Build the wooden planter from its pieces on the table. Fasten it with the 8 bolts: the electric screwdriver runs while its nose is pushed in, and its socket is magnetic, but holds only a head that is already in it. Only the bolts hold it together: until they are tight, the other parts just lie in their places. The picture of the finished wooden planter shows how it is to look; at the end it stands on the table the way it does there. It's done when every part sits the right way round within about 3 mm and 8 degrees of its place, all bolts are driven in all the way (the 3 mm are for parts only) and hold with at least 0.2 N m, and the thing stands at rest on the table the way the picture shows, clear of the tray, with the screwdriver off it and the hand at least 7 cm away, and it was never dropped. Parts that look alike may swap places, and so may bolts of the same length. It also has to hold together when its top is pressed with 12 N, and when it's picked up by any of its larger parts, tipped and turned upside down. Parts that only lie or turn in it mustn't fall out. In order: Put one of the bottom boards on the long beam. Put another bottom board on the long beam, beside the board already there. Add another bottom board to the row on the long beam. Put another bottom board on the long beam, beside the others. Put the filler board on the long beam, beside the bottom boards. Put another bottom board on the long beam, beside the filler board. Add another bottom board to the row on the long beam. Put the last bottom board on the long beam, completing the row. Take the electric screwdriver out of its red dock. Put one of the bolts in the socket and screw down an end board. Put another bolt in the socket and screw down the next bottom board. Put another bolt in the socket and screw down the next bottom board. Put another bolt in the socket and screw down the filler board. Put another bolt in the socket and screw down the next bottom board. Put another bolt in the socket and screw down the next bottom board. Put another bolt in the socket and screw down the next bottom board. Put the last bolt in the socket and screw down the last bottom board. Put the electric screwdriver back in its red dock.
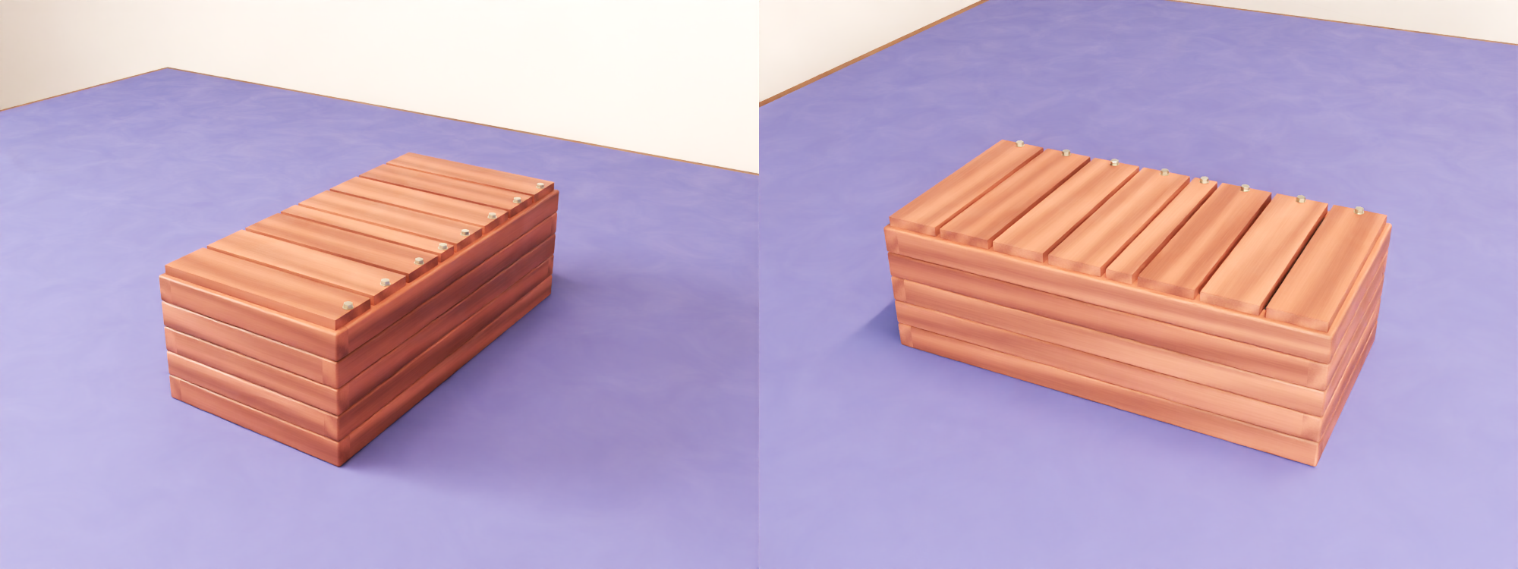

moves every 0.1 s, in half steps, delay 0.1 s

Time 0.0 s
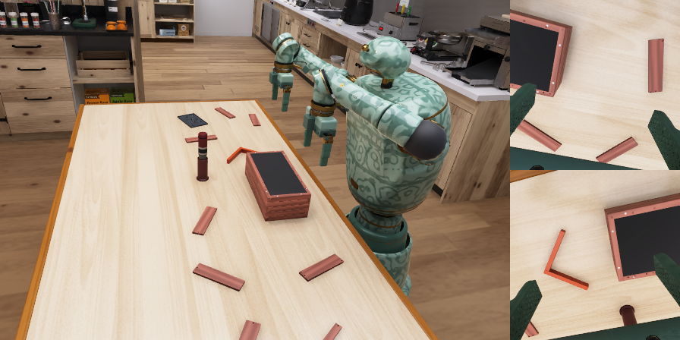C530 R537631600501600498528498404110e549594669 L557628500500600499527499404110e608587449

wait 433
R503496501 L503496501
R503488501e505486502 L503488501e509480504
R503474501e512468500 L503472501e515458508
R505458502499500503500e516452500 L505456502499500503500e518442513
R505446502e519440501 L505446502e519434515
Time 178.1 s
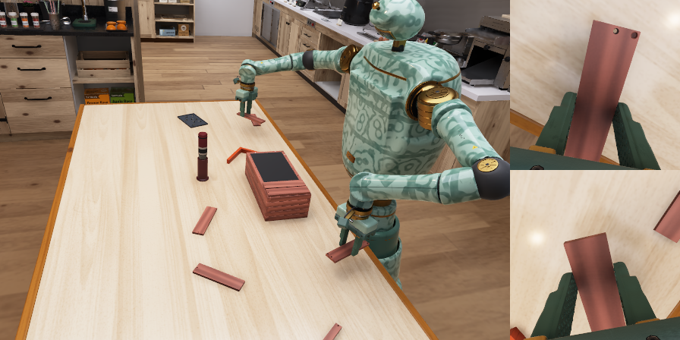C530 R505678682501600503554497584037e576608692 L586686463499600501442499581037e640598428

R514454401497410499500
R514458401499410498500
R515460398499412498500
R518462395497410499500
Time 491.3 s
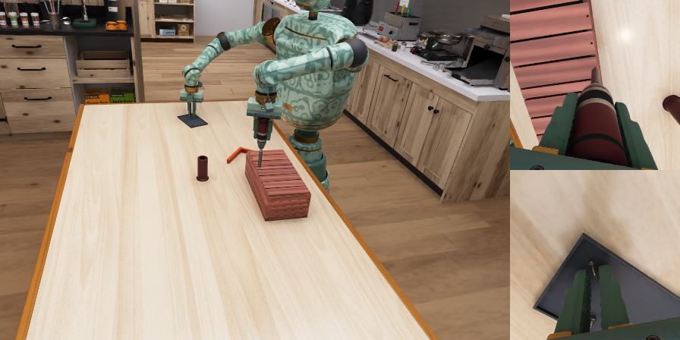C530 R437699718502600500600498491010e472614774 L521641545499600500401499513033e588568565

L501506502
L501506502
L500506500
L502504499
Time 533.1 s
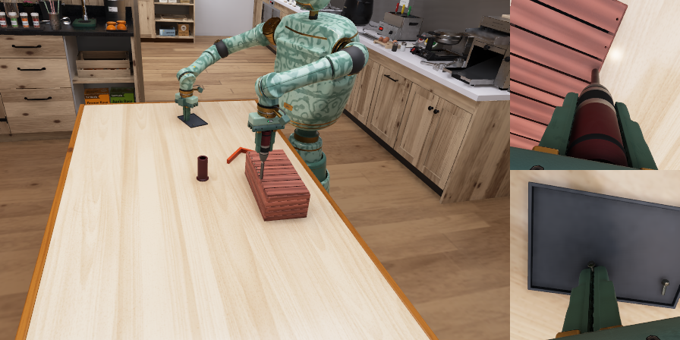C530 R432699706502600499586498448002e469621763 L523647536499600499407499462033e587574564

hold
hold
hold
hold
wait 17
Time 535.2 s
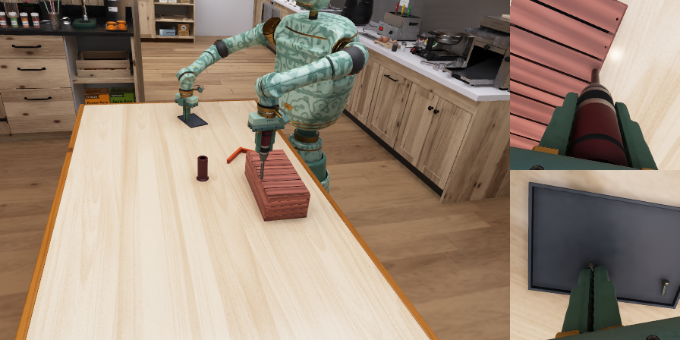C530 R432699706502600499586498448002e469621763 L523647536499600499407499462033e587574564

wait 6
R501494497 L500502500
R505474493 L500490500
R511458483497494499500 L502474499
R528458460491474496500 L502458499
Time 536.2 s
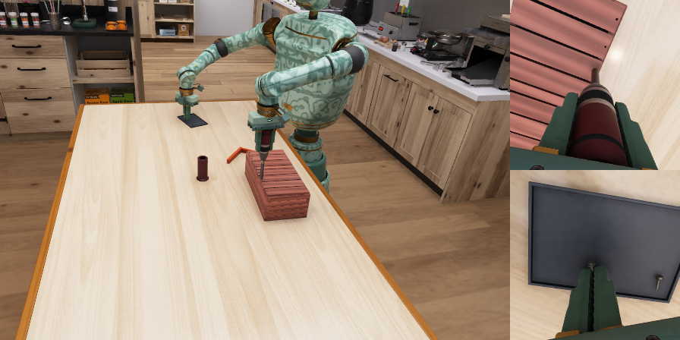C530 R433695704502600498586497450002e469619764 L523646536499600500407499462033e587573564

R542468443485452492500 L500442500
R544482439477432492500 L502448504
R539490442469422494500 L501460502
R537492446466420496500 L500478500
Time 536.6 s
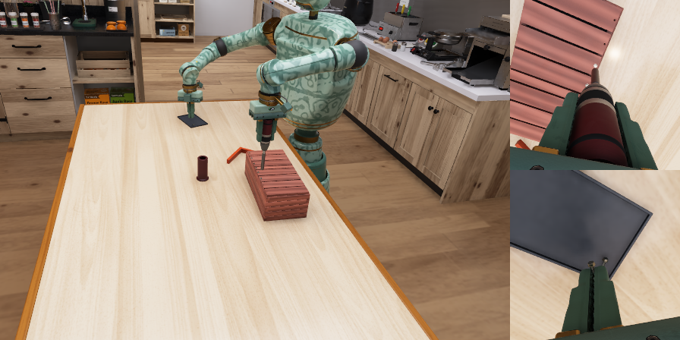C530 R440690693509599488598489486002e468618762 L523636536498600499407498462033e588569565

R536490449463418500500
R536490449459420504500
R538490448456422508500
R537490450456424511500
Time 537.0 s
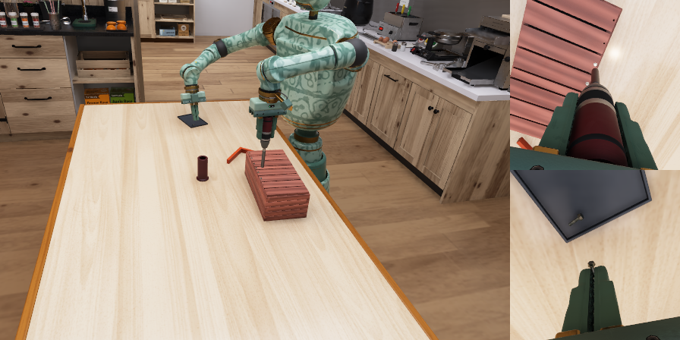C530 R448689681521593470589495546002e468620762 L523635536499600499407499462033e588568565

R535490451454424516500
R532490451451428520500
R533488452449432523500
R535486451445432525500
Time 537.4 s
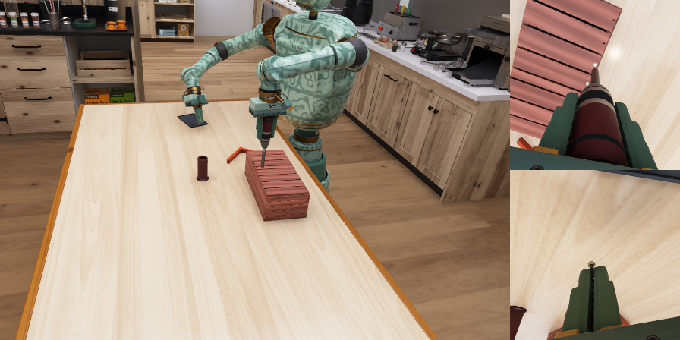C530 R455687670531583454551526582002e469623760 L523635536499600499407498462033e588568565

R535488451445436528500
R534488450442440532500
R535488451442444536500
R536488453440446540500
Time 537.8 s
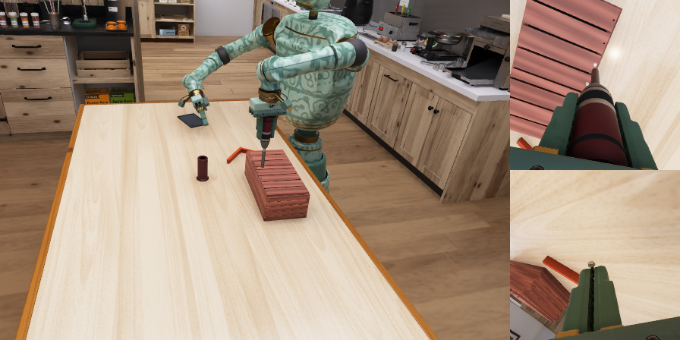C530 R462684659539569439502566575002e471628758 L523635536499600499407498462033e588568565

R534486454438450541500
R533486452436454542500
R533488452435458544500
R533488452433462548500
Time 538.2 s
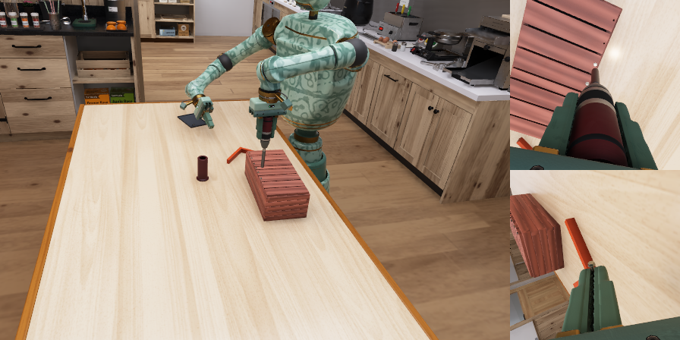C530 R470681648545551427458584533002e475635754 L523635536499600499407498462033e588568565

R531488456436468546500
R525488466448476538500
R520490473459484529500
R517492477464488526500
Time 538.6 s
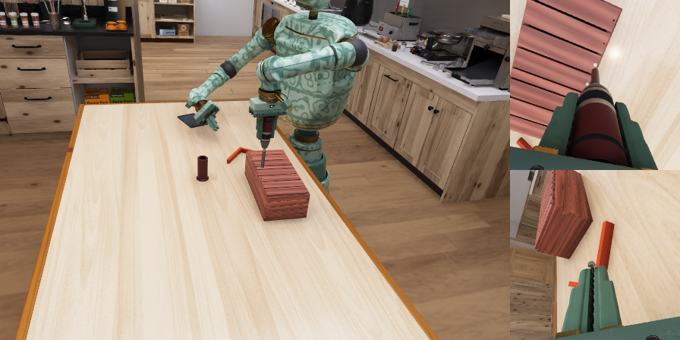C530 R475678640549533419431571488002e480643748 L523635536499600499407498462033e588568565

R515492478464488526500
R517492477464490526500
R517492477466492525500
R517492477465494528500
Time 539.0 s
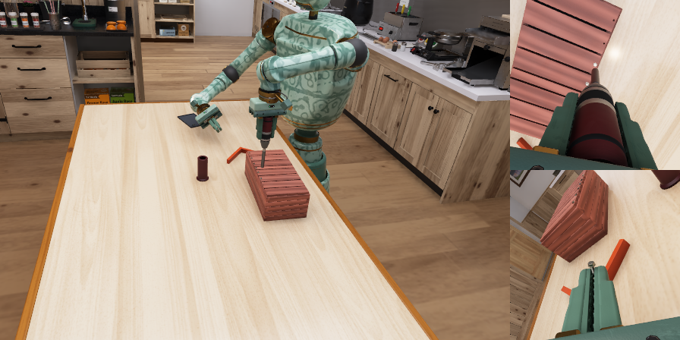C530 R479677635550521416421551466002e484647743 L523635536499600499407498462033e588568565

R517492477465494528500
R519492476466494525500
R520492473468496524500
R520492473468498524500
